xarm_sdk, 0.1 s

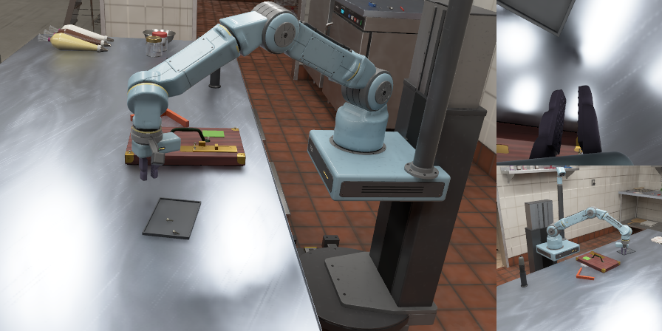R 659 289 46, 4 -3 -100, 86 52 2, 15. Base. Camera 579 1364 586, -13 -89 -43, -99 11 7
arm.set_servo_cartesian([659.3, 289.4, 45.6, 178.9, 2.7, 121.0])
arm.set_gripper_position(181)
base.move(0.0, 0.0, 0.0)

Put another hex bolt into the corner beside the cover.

arm.set_servo_cartesian([650.1, 317.0, 42.6, 179.3, 1.2, 130.0])
base.move(0.0, -0.1, 0.0)
